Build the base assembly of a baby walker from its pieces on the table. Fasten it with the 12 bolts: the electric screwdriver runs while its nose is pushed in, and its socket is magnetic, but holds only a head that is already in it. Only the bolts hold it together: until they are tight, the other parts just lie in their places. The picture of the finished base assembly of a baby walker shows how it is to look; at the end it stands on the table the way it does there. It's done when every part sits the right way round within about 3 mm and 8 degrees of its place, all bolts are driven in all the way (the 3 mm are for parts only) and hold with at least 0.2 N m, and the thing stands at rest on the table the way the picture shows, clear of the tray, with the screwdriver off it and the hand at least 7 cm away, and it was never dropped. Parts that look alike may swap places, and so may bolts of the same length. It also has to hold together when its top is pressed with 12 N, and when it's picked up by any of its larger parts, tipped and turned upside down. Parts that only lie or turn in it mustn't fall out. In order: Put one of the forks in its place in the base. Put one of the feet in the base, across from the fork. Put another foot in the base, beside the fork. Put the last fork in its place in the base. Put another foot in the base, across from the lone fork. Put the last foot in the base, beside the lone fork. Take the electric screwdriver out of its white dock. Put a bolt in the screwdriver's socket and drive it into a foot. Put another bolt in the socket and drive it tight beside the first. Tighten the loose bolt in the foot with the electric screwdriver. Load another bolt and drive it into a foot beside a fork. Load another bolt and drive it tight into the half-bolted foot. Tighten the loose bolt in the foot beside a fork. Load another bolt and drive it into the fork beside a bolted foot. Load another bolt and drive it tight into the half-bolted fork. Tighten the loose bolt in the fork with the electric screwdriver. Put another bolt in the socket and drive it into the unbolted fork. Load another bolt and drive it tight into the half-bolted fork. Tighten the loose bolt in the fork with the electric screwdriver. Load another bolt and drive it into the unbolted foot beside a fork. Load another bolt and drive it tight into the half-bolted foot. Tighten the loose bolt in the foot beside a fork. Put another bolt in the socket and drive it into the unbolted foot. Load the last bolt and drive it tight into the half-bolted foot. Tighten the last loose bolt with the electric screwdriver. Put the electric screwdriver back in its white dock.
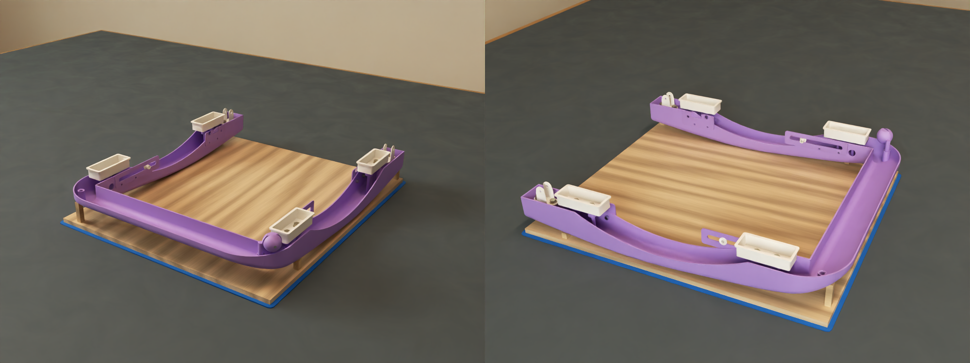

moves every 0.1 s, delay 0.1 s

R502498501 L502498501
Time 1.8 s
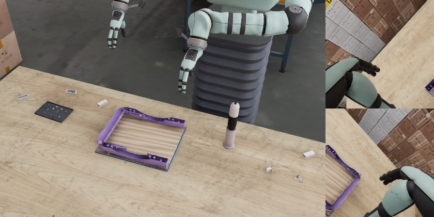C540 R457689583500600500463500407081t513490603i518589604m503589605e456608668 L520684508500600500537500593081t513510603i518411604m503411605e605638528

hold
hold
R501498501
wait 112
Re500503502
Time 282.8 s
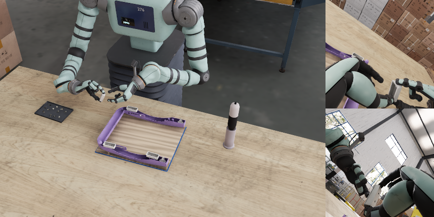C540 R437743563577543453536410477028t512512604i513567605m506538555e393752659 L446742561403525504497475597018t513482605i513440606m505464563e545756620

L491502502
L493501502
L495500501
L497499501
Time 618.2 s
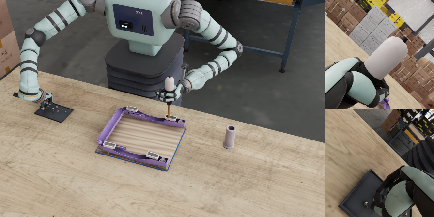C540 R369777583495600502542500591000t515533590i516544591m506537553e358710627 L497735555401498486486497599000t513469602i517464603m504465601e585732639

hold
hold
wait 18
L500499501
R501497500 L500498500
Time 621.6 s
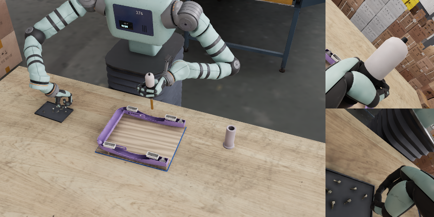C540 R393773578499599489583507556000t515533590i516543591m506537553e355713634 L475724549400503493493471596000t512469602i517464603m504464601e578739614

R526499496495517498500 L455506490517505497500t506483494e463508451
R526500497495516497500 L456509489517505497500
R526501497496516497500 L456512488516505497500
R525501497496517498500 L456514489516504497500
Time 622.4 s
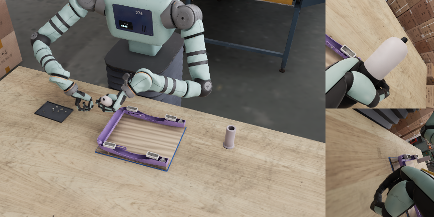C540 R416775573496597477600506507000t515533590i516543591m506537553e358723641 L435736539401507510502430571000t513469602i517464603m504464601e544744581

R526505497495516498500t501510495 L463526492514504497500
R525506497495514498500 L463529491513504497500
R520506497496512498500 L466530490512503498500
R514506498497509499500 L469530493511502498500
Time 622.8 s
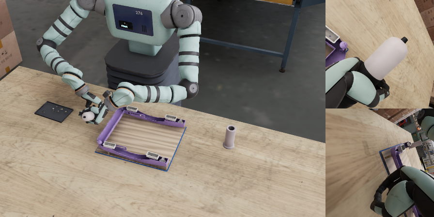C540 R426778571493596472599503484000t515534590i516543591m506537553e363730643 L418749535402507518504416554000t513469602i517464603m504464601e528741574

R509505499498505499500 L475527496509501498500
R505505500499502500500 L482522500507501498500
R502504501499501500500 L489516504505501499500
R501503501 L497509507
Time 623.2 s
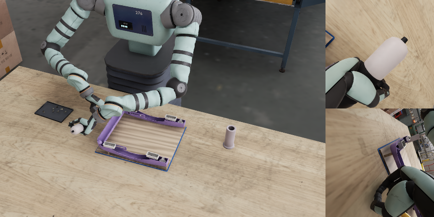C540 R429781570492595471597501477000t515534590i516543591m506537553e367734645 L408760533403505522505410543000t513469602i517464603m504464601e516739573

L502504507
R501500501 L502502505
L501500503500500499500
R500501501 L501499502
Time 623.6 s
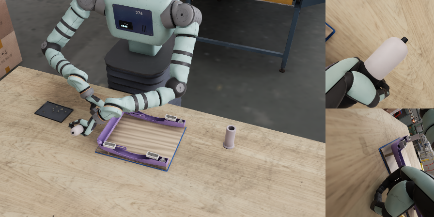C540 R429781570492595470597501476000t515534590i516543591m506537553e368735645 L408763536403505522505409542000t513469602i517464603m504464601e515740574

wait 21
Lt507482493
hold
hold
hold
hold
hold
Rt500510495
hold
hold
hold
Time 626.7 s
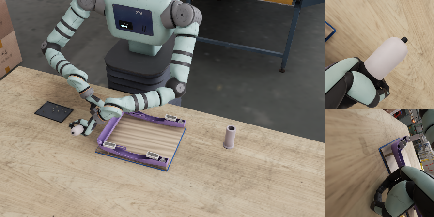C540 R429781570492595470597501476000t515534590i516543591m506537553e368735645 L408763536403505522504409542000t513469602i517464603m504465601e515740575

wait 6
L501499503i498520487
L502500506
L503501509
L503501510t506482493
L502500508
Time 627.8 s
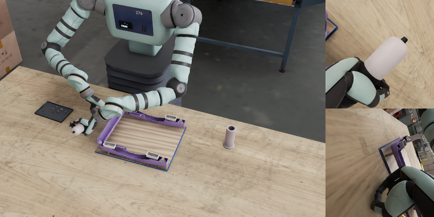C540 R429781570492595470597501476000t515534590i516543591m506537553e368735645 L408764538403505522504409542000t513469602i517463603m504465601e516741576

R500499501 L502501506
L502500505
Ri503488490 L502499504
L501498503
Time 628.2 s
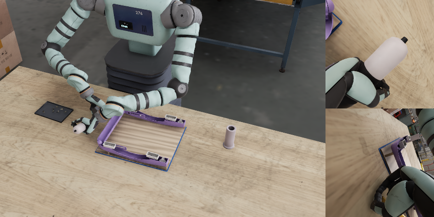C540 R429781570492595470597501477000t515534590i516543591m506537553e367735645 L409765541403505522504409542000t513469602i517463603m504465601e518743578

L501499504
L502499505e502500499
L502499505
L502500505
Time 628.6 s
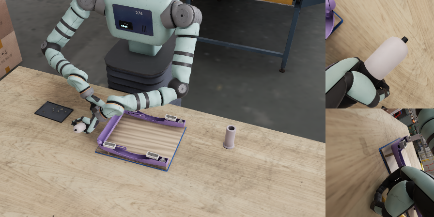C540 R429781571492595470597501477000t515534590i516543591m506537553e367735645 L409765542403505522505409542000t513469602i517463603m504465601e518743578

L502500506
L502500506
R500501499 L501500505
Rt500509496i503488491
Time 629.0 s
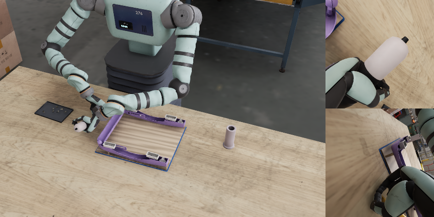C540 R429781571492595470597501477000t515533590i516543591m506537553e367735645 L409765543403506523505409542000t513469602i517463603m504465601e519743578

Rt499509496i502489492
hold
Rt499510495
Rt499508496i502490493 L501499501
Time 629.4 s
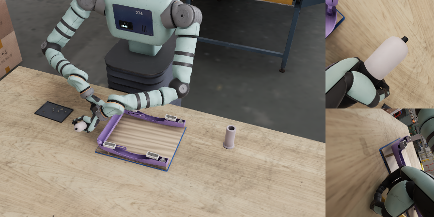C540 R430781571492595470597501476000t516534590i517542590m506537553e367735645 L409765543403506523505409542000t513469602i517463603m504465601e519743578

R500500499t498506498i501493495 L502499500
Rt500505497i501496498m500500501 L501499500
Rt500505497m500500502 L501499500
Rt500506497i501495498
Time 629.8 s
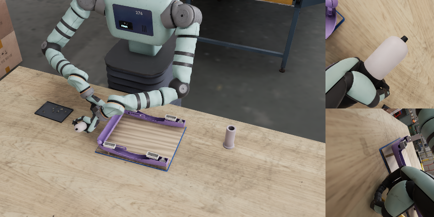C540 R430781571492595470597501476000t516534590i517542590m506537553e368735645 L409765543403506523505409542000t513469602i517463603m504465601e519743578

Rt500507496i500494497
hold
Rt500508496
Rt500509495i501493496
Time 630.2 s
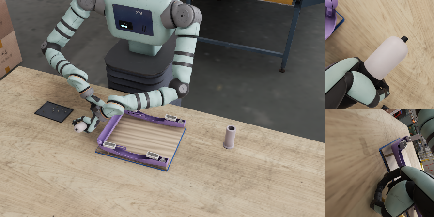C540 R430781571492595470597501476000t516535589i517541590m506537555e367735645 L410765543403505523505409542000t513469602i517463603m504465601e519743578

Rt500506497i501495498
Rt499503499i500498500
Rm500500502
Rt499502499i500499500
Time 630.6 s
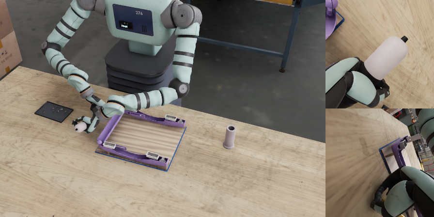C540 R430781571492595470597501477000t516535589i516541590m506537555e368735645 L410765543403505523505409542000t513469602i517463603m504465601e519743578

Rt499499500i500502501m500499503
Rt499495501i499507502m500499504
Rt499494501i499509502m500500502
Rt498493501m500500502
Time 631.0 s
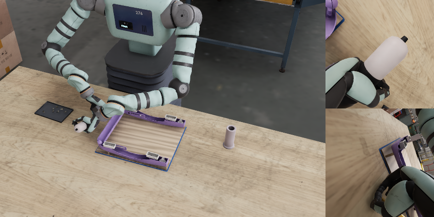C540 R430781570492595470597501476000t516533589i516545590m506536559e368735645 L410765543403505523505409542000t513469602i517463603m504465601e519743578

Rt498494502i499506502m499500503
Rt498495502
Ri499504502m500500502
Rt499497501i499504502
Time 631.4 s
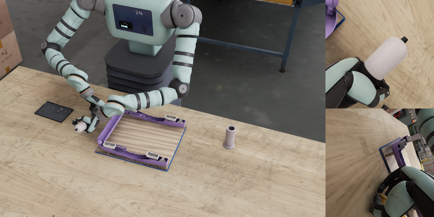C540 R429781570492595470597501476002t514528590i515550591m505536562e367735645 L410765543403505522505409542000t513469602i517463603m504465601e519743578

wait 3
Rt500499501
R501498501i499504502
R501496502t501500501
R501494503t501501500
R502493504t501502499i500499500 Lt505482493
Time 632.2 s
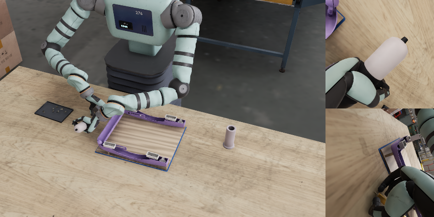C540 R429781571492595470597501477006t514526591i515553593m506536562e367735645 L409766543403505522504409542000t513469602i517463603m504465601e519743578

R502493504i500497499
R501495503
Ri500498499
hold
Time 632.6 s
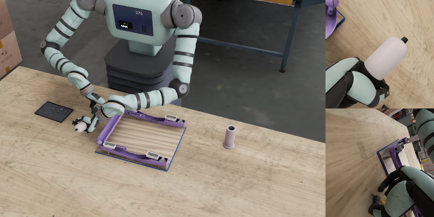C540 R430779572492595470597501477003t515528590i515551592m506536562e366734646 L410765543403505522504409542000t513469602i517463603m504464601e519743578

hold
hold
hold
hold
hold
hold
hold
hold
hold
hold
hold
hold
Lt506482493
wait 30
R501497501
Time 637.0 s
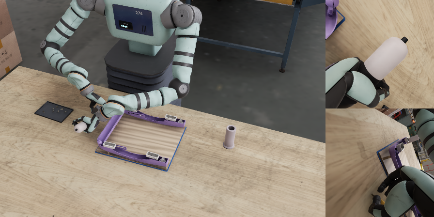C540 R430779572492595470597501477003t515528590i515551592m506536562e366734646 L410766543403505522504409542000t513469602i517463603m504464601e519743578

R502496501 L500497500
R504493501501501500500 L500495498
R507487500501503499500 L502492494499499499500
R511482499502505498500 L506487491497498499500
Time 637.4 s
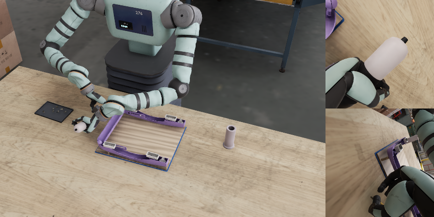C540 R431776572492596472597501474003t515528590i515551592m506536562e366734644 L410764541403506521504409542000t513469602i517463603m504464601e519743577

R515477497503507497500e506501488 L511479487494498499500
R519473495504509496500 L516473484492497500500
R521473494504510495500 L523468481490495500500
R521474493504510495500 L529465481488494499500
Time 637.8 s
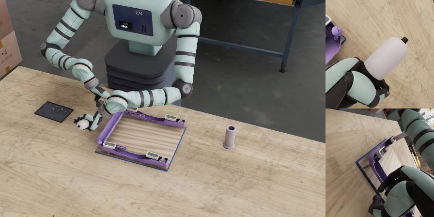C540 R437767570494597477593497464003t515528590i515551592m506536562e368734640 L415756535402508517502414550000t513469602i517463603m504464601e522742575

R520477493505510495500 L532464483487494499500
R519481494505510495500 L534466487486493500500
R520485494504510495500 L538470493485493500500
R521487493504510495500 L542475498485493499500
